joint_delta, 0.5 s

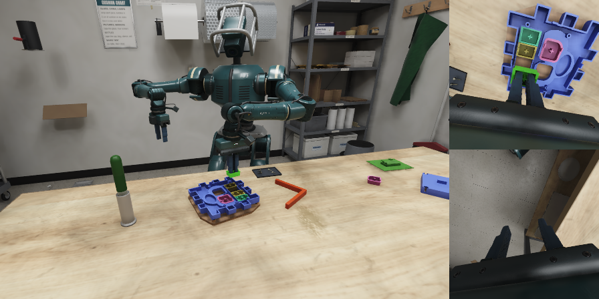R joints 79 73 -81 127 -94 90 -98, 349 -291 140, 0 0 -100, 48 88 0, 52. L joints 76 25 -77 78 76 -94 -86, 537 121 108, 0 0 -100, 69 -73 0, 9. Torso joints 351. Base. Camera 1245 329 466, -89 -30 -35, -31 95 -2

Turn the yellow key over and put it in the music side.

L460500486489473541492492 B500500500
